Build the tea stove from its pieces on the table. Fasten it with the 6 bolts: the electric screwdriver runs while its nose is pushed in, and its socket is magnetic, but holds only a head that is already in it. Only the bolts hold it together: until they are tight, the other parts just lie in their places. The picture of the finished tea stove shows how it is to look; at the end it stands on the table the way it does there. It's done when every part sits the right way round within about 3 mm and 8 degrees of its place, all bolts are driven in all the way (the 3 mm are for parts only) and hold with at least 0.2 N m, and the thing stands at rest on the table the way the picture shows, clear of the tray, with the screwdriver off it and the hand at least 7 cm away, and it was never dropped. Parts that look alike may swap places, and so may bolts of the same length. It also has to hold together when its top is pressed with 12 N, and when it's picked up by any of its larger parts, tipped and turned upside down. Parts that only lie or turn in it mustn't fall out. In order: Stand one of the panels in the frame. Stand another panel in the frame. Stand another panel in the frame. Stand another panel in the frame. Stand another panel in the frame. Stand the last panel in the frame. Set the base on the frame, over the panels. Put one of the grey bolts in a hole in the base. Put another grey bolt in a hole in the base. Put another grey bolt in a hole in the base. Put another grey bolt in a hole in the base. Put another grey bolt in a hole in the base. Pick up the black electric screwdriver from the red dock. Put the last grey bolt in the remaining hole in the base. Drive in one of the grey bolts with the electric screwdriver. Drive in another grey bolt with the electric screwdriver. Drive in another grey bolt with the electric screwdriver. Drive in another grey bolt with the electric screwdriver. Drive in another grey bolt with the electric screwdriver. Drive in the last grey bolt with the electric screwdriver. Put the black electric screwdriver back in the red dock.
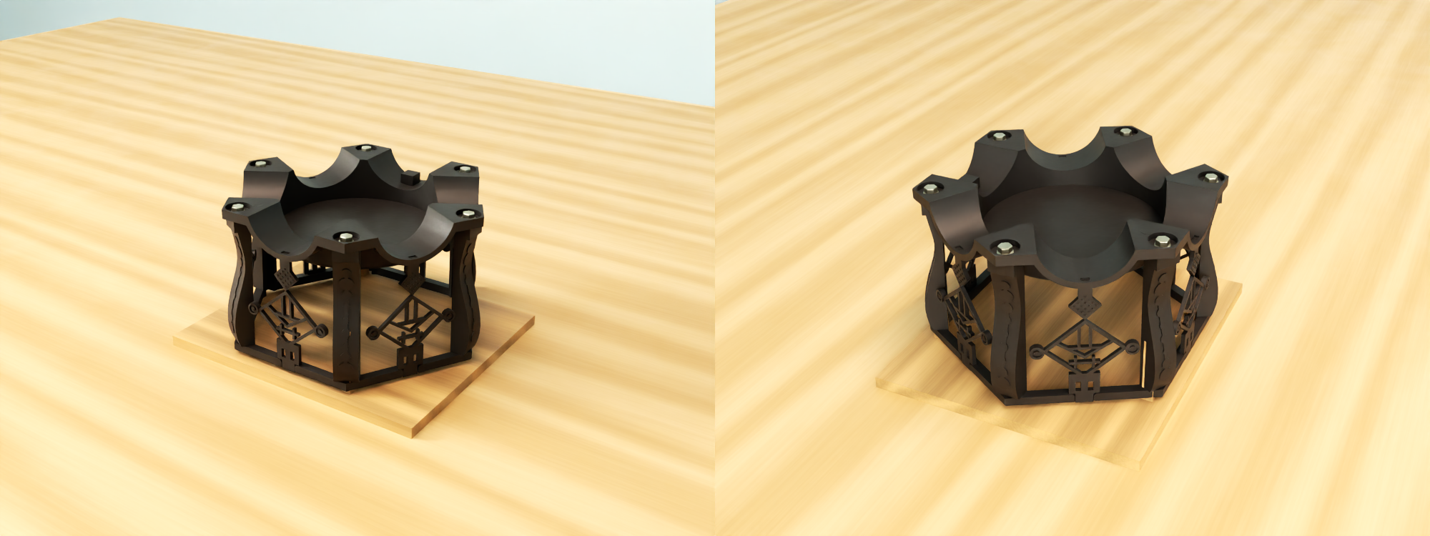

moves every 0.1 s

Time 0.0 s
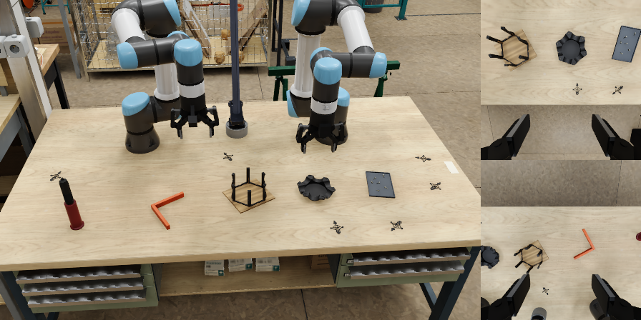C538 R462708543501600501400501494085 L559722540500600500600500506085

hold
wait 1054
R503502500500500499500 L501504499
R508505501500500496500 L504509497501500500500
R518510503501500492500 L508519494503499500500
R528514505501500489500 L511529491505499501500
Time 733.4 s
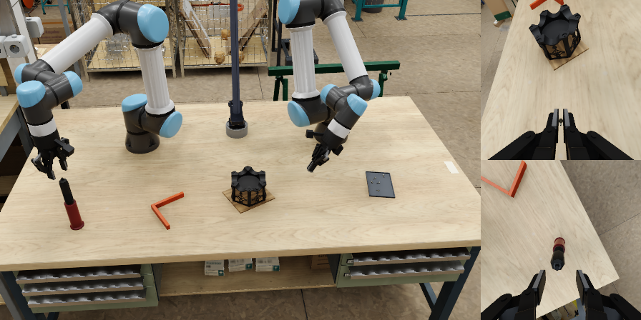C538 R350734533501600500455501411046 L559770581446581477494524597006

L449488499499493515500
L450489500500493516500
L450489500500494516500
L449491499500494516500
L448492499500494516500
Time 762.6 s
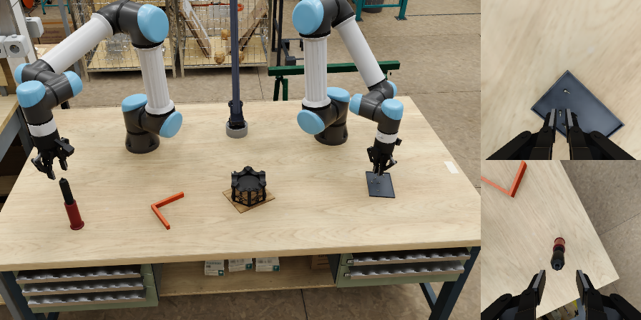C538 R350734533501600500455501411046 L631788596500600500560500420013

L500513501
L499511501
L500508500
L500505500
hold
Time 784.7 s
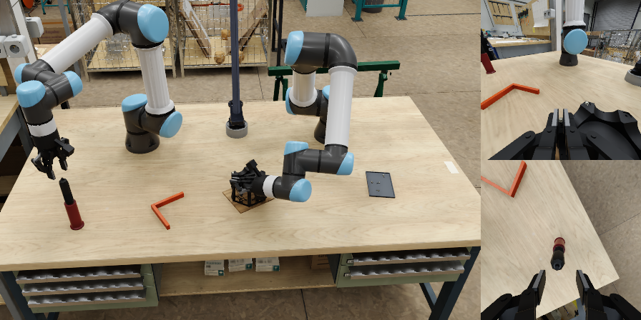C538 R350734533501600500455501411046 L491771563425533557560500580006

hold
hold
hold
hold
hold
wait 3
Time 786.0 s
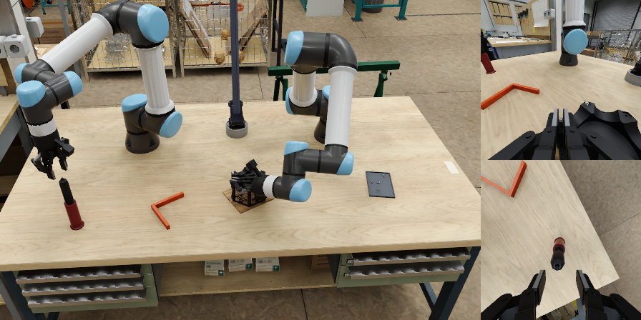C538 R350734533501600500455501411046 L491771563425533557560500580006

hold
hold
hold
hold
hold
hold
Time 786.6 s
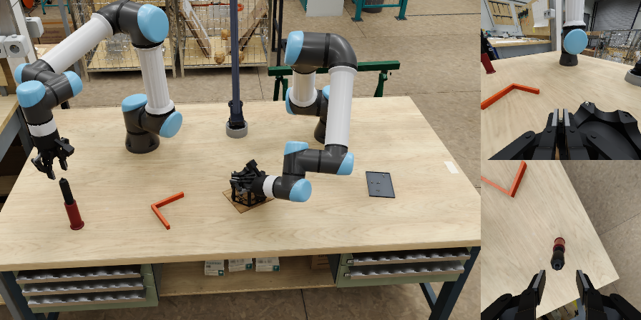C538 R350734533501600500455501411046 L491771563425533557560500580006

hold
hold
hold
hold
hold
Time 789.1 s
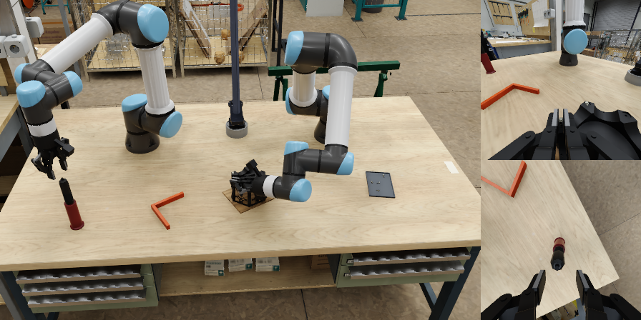C538 R350734533501600500455501411046 L491771563425533557560500580006

L503492500
L514487501500499496500
L528485504499498492500
L540485505498497489500
R500500500 L547486506498497486500
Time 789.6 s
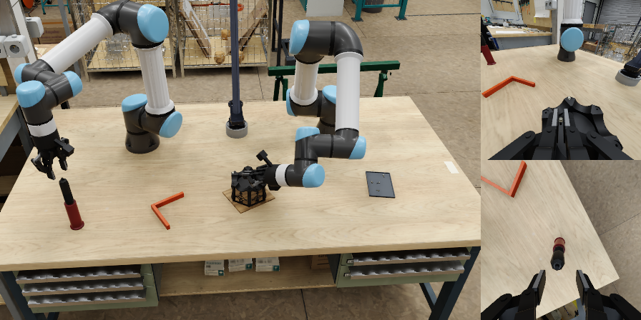C538 R350734533502600500455501411046 L502764564427542554557495582006

L550490506499497485500
L549493506498497486500
L549496507498497486500
L549499508498497485500
L550504507498496485500
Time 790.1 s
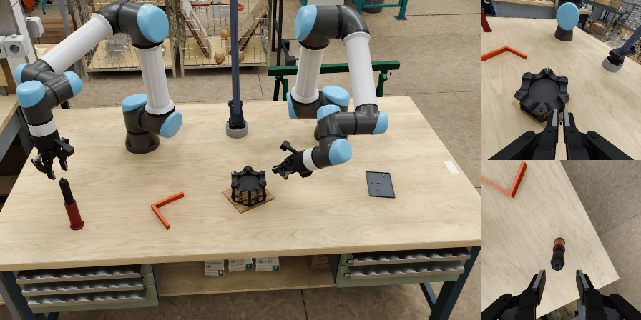C538 R350734533502600500455501411046 L532761568438563546547483587006

L551508506497495486500
L550510506497495486500
L550511506497495485500
L550513506497495485500
L550513507496495486500
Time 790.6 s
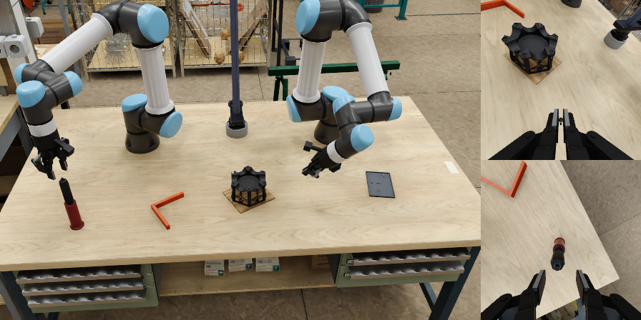C538 R350734533502600500455501411046 L556766571449578537534478592006

L550514508496494486500
L549514508496494486500
L549514507496494486500
L549514507495494487500
L548513507495494487500
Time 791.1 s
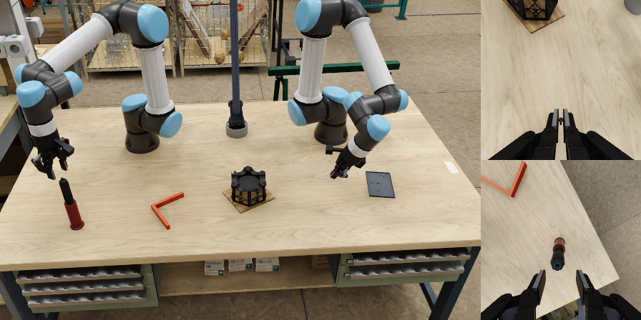C538 R350734533502600500455501411046 L586775576466591524515480597006

L548513506495493487500
L549513506495493487500
L549513507495493487500
L549513506494492487500
L549515506494492488500
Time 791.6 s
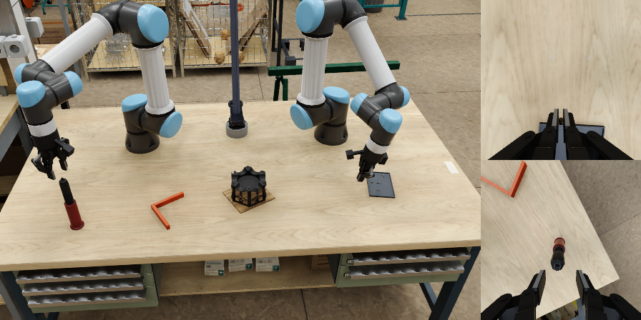C538 R350734533502600500455501411046 L609781578483598513499487599006

L548514506494493489500
L546512505494494489500
L538510504494494490500
L528510504496495493500
L518509502497498495500
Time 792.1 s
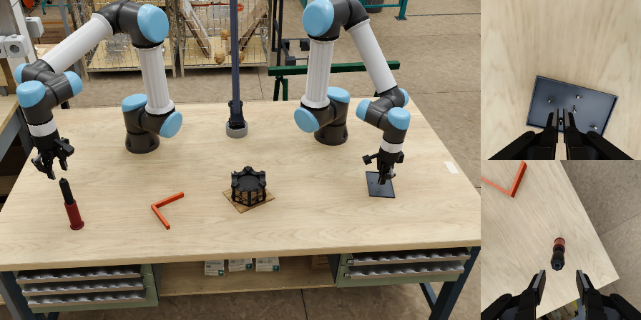C538 R350734533501600500455501411046 L632788581498600501486499599006

L508509500
L502506499
hold
L500501500
hold
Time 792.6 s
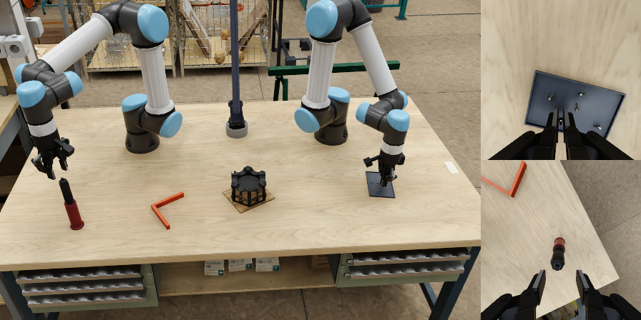C538 R350734533501600500455501411046 L633790581500600500486500599006

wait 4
L500501500
L500503499
L500504499
L500504499
L500503500
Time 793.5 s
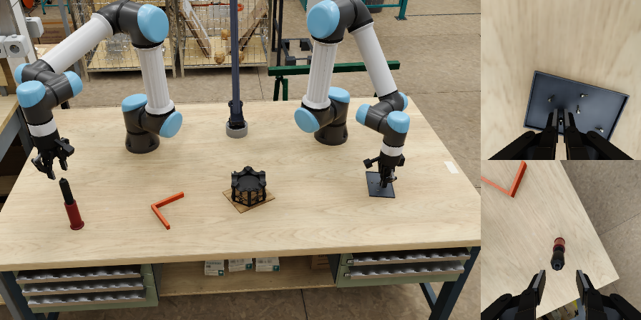C538 R350734533501600500455501411046 L633791581500600500486500599006

L500502500
L500502500
L500503500
hold
hold
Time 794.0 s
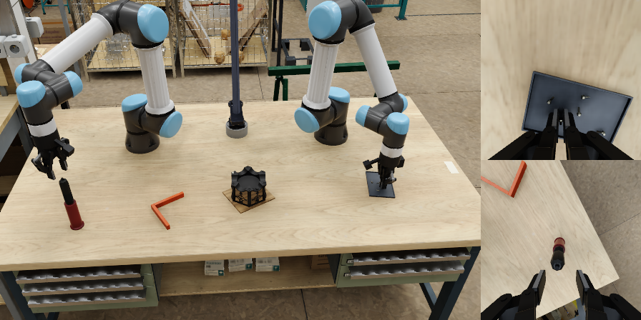C538 R350734533501600500455501411046 L633793581500600500486500599006

hold
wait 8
L500500500500499500515
L500500500500499500507
L500500500500500500500
hold
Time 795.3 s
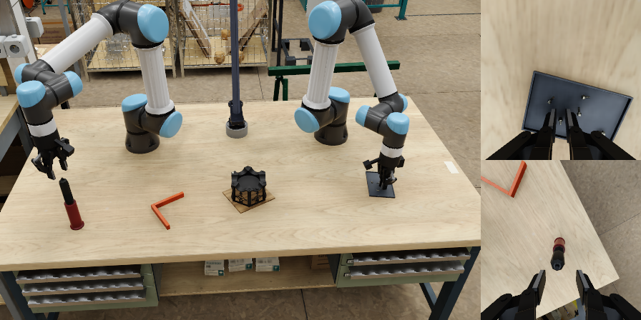C538 R350734533501600500455501411046 L633793581500600500485500599013

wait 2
L500499500
L500496500
L500492500
L500488500
L500487499
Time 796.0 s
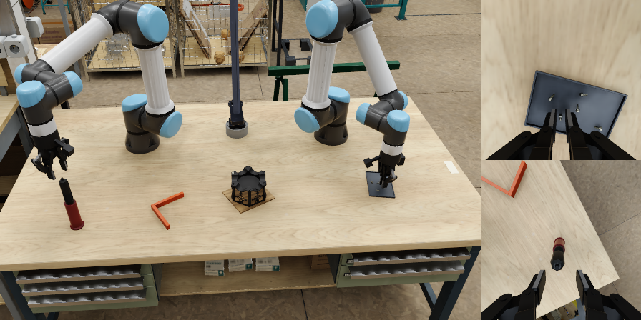C538 R350734533501600500455501411046 L633789581500600500485500599013

L500490499
L500494500
L500497500
hold
hold
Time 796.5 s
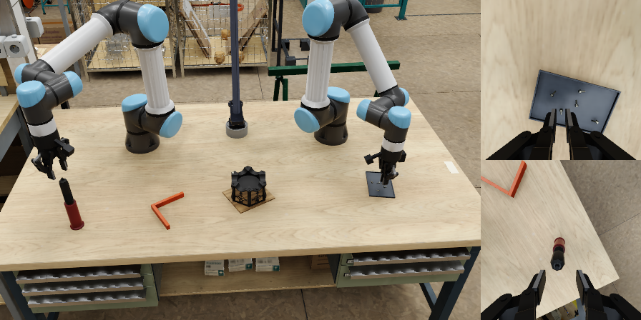C538 R350734533501600500455501411046 L633786581500600500485500599013

hold
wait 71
L500502501
L500508501500502500500
L500512501500503500500
L499513501500502500500
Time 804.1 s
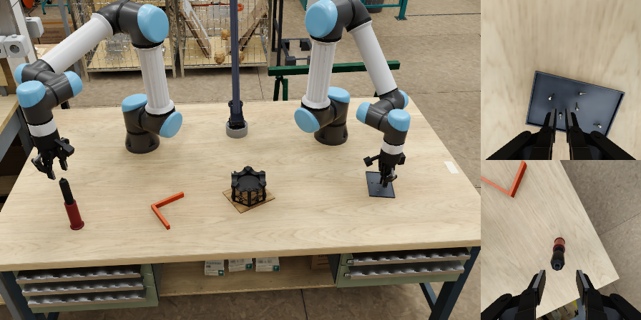C538 R350734533501600500455501411046 L633789581500600500488500599013

L499511500
L499508500500501500500
L500505500
L500502500
hold
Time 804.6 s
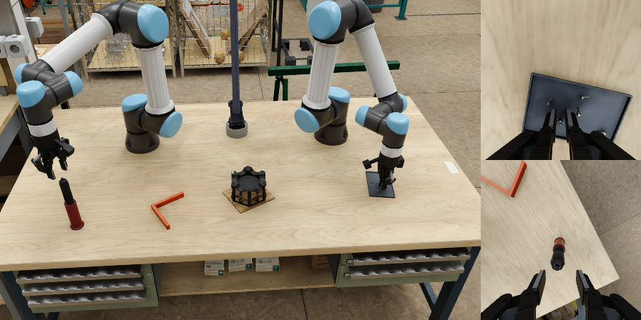C538 R350734533501600500455501411046 L633793581500600500489500599013

hold
L500501500500500500493
L500498500
hold
L500502500
hold
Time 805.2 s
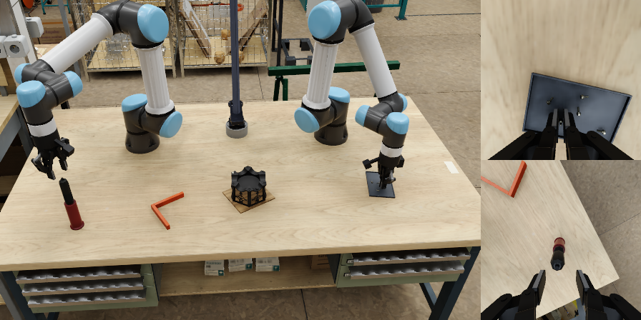C538 R350734533501600500455501411046 L633793581500600500489500599006

L500501500500500500497
L500502500500500500505
hold
hold
hold
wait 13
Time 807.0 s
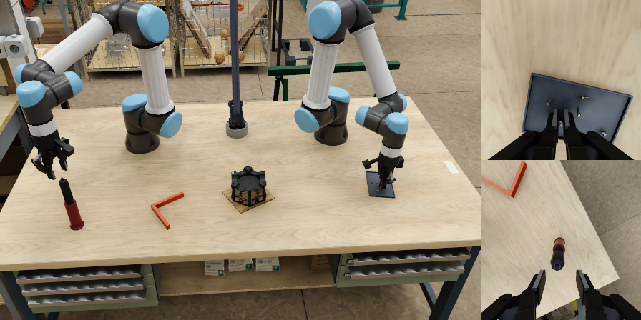C538 R350734533501600500455501411046 L633793581500600500489500599006

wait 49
L500500500
L499495500
L497488500
L485481498502501503500
L471478496504503507500
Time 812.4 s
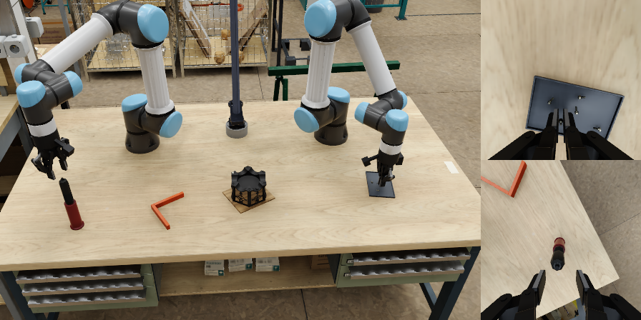C538 R350734533501600500455501411046 L630788581499600501490499599006

L460479495504505510500
L453482494505506512500
L451483494505506512500
L451483494505506513500
L450484494505506514500
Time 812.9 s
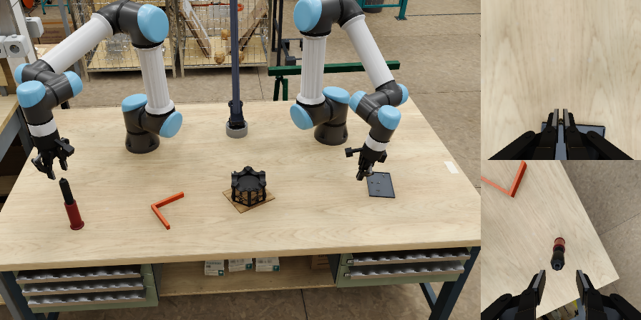C538 R350734533501600500455501411046 L606778578481598510501490599006

L451485494505505514500
L451486494504505514500
L450486494504505514500
L450486494504505514500
L450486494503505514500
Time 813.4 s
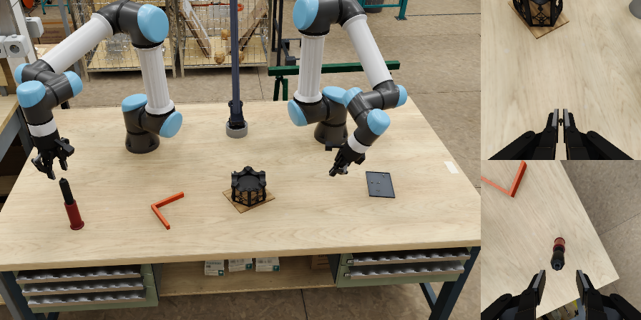C538 R350734533501600500455501411046 L579770575460589521515484598006

L449488494503505514500
L448490495503505515500
L448492494503505515500
L448493493502504515500
L449494493502504515500
